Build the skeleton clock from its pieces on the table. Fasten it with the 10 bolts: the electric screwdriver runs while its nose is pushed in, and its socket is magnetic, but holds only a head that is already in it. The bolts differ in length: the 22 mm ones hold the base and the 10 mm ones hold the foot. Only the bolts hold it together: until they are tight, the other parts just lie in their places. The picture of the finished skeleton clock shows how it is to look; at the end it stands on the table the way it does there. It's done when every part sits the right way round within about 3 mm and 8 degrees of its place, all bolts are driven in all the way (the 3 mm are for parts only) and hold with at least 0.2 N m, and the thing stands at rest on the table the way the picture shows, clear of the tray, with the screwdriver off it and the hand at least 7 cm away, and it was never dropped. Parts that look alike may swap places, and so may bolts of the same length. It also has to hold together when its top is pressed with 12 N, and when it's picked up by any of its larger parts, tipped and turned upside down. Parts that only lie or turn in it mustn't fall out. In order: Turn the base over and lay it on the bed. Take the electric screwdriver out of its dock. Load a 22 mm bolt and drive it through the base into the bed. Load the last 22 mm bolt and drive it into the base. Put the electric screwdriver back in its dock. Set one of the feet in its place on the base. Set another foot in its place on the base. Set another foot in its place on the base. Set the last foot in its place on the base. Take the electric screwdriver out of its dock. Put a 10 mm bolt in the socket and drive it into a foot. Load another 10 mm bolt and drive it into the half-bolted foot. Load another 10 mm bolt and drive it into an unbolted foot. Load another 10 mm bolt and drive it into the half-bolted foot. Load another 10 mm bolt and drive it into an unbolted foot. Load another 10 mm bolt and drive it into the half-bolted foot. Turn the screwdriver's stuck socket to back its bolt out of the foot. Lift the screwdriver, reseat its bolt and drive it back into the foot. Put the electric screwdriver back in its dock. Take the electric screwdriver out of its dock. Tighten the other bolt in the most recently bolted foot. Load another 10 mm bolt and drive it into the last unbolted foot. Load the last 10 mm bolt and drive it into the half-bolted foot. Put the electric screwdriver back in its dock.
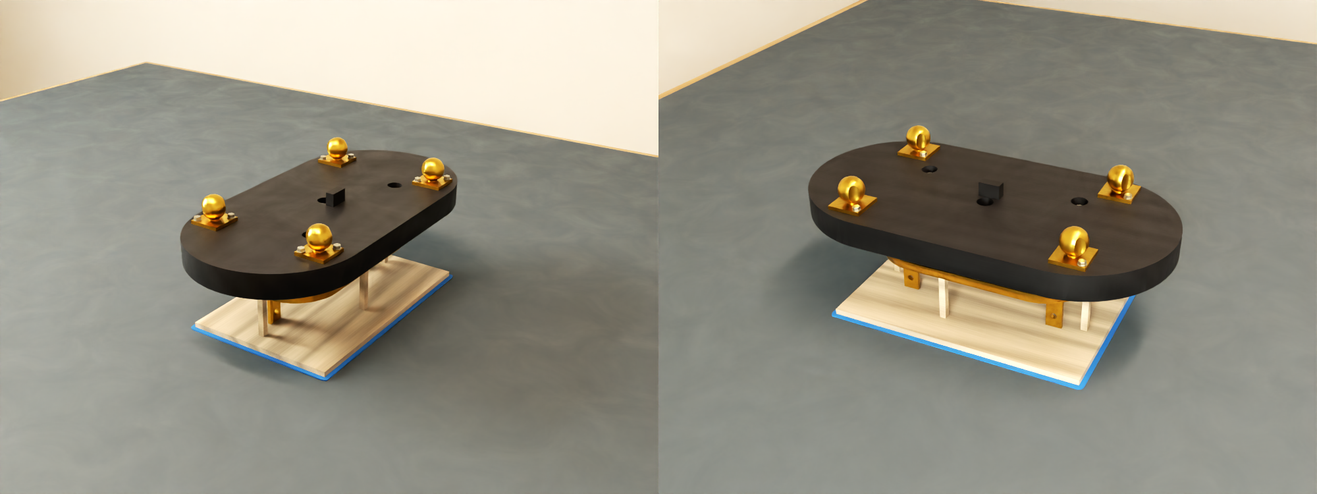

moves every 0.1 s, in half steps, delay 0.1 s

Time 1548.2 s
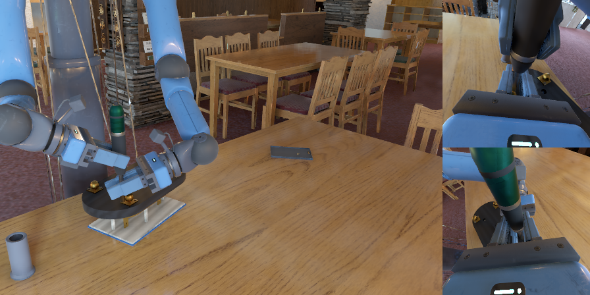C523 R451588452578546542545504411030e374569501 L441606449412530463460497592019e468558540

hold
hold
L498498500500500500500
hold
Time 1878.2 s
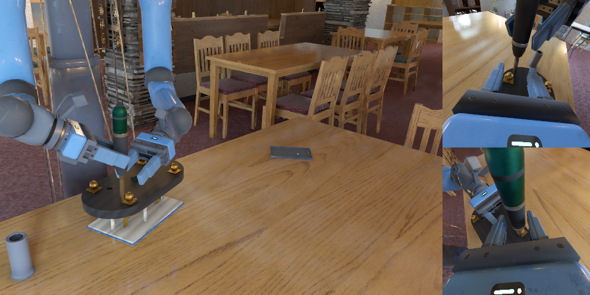C523 R450587452576551541545504411044e374569501 L451601458459529414409496542050e452574584

hold
hold
hold
hold
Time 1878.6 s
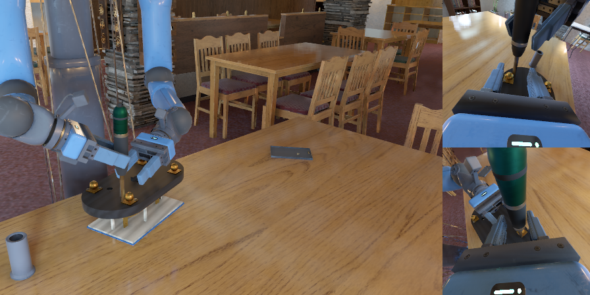C523 R450587452576551541545504411044e374569501 L451601458459529414409496542050e452574584

hold
hold
hold
hold
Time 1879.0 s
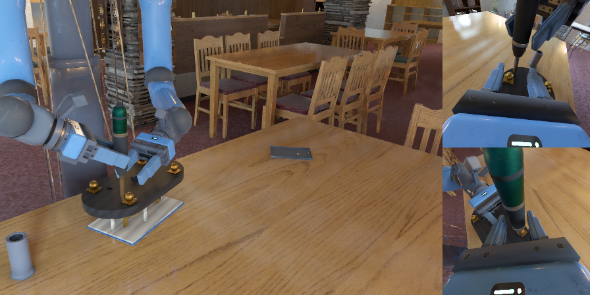C523 R450587452576551541545504411044e374569501 L451601458459529414409496542050e452574584

hold
R502502500504500499500
R502504500506500499500
R504504499506500499500
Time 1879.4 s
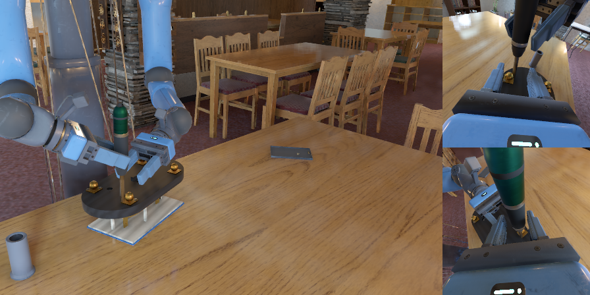C523 R451587452576550542545505411044e374569500 L451601458459529414409496542050e452574584

R504502499506500499500
R504500499
R502500500502500498500
hold
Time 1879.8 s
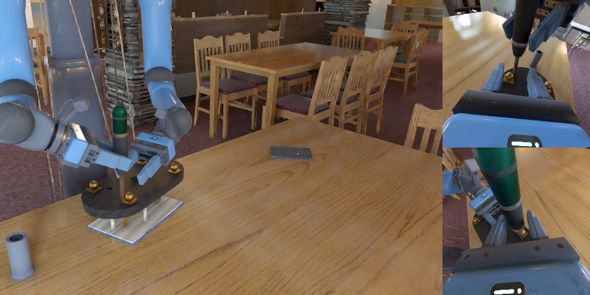C523 R451588452576548543545508411044e375569499 L451601458459529414409496542050e452574584

hold
R500498500500500500460
R500498500500500500460
R500500500500500500460
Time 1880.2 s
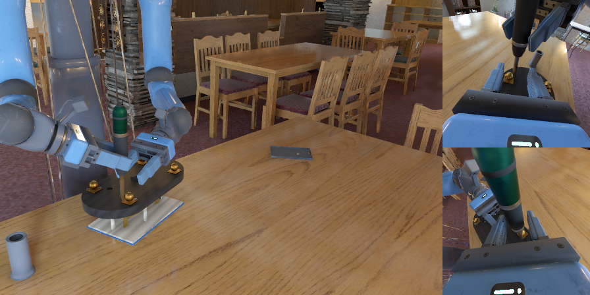C523 R451588452577547543545508411044e375569499 L451601458459529414409496542050e452574584

hold
R500500500500500500460
R500500500500500500490
R500500500500500500490
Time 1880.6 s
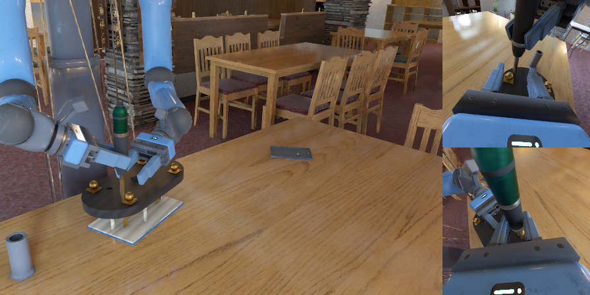C523 R451588452577547544545508411030e375569499 L451601458459529414409496542050e452574584

R500500500500500500490
hold
hold
hold
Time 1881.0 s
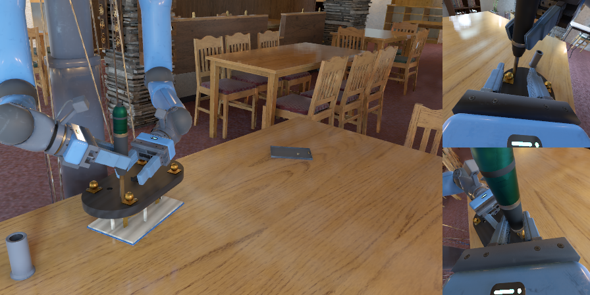C523 R451588452576547544545508411030e375569499 L451601458459529414409496542050e452574584

hold
hold
hold
hold
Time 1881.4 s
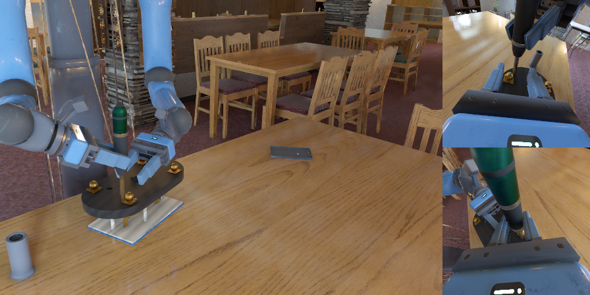C523 R451588452576548544545508411030e375569499 L451601458459529414409496542050e452574584

hold
hold
hold
hold
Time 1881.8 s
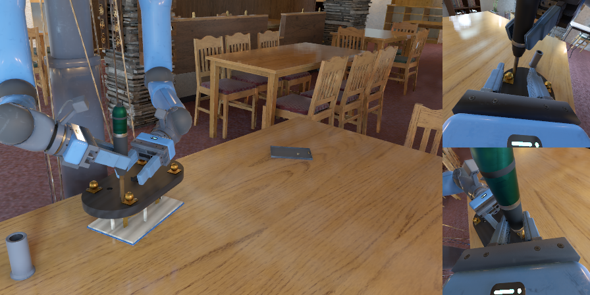C523 R451588452576548544545508411030e375569499 L451601458459529414409496542050e452574584

hold
hold
hold
hold
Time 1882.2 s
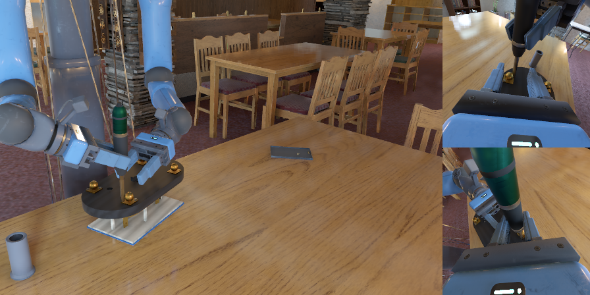C523 R451588452576548544545508411030e375569499 L451601458459529414409496542050e452574584

hold
hold
hold
hold
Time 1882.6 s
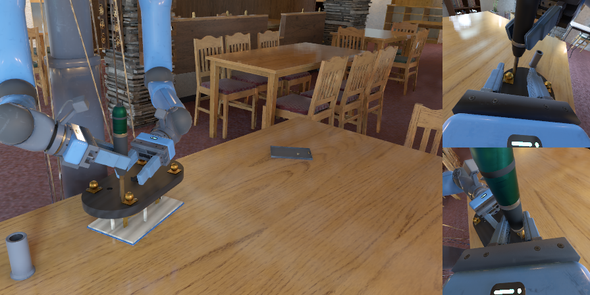C523 R451588452576548544545508411030e375569499 L451601458459529414409496542050e452574584

hold
hold
hold
hold
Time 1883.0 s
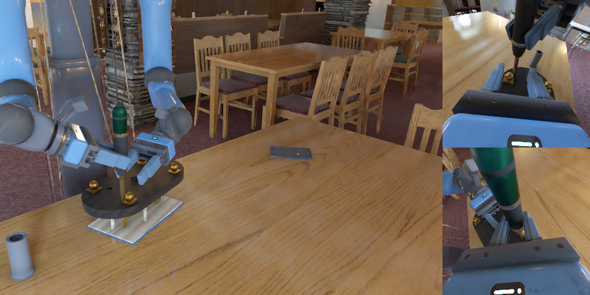C523 R451588452576548544545508411030e375569499 L451601458459529414409496542050e452574584

R502498502
hold
hold
hold
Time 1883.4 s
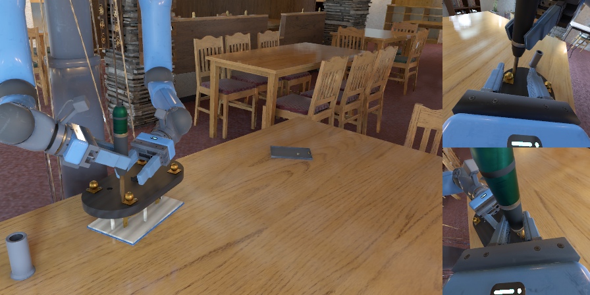C523 R451588452576548544545508411030e375569499 L451601458459529414409496542050e452574584

hold
hold
hold
L500500500500500500491
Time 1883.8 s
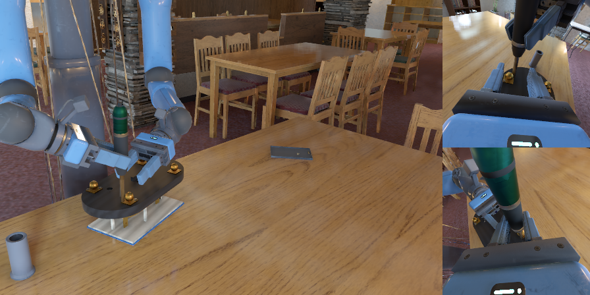C523 R451588452576548543545508411030e375569499 L451601458459529414409496542050e452574584

L495504491502500502500
L488510477504500501481
L487514470506500501500
L487514468508500501481
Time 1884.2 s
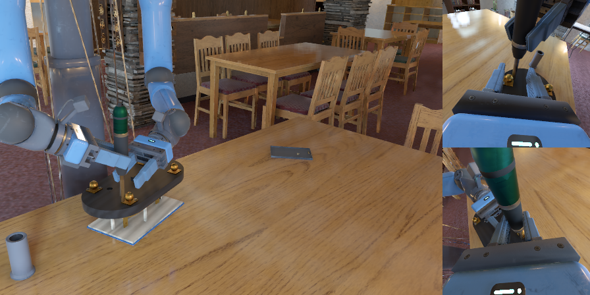C523 R451588452576548543546508411030e375569499 L449603455459531414409494542039e453574582

L488510472506500501500
L489508479502500502496
L492506485
L494504485500500500497
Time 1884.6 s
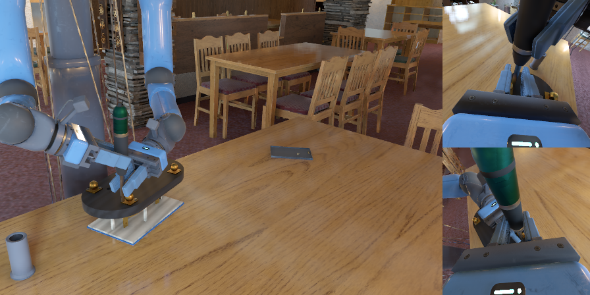C523 R451588452576548544545508411030e375569499 L447605449458533415409491541023e454573576

L492508485
L490508485
L493504491
hold
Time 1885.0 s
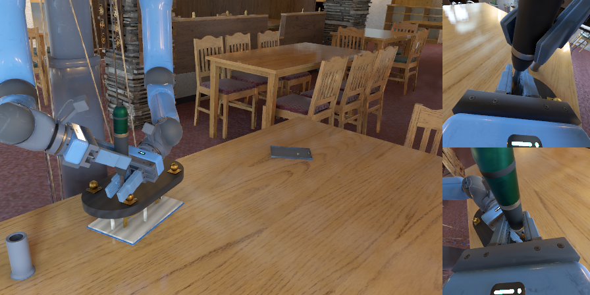C523 R451588452576548543545508411030e375569499 L445607445458533416409492542020e454572572

hold
hold
hold
hold
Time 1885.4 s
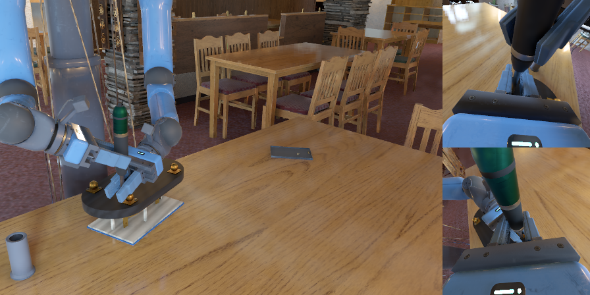C523 R451588452576548544545508411030e375569499 L445607445458533416409492541020e454572572

hold
hold
hold
hold
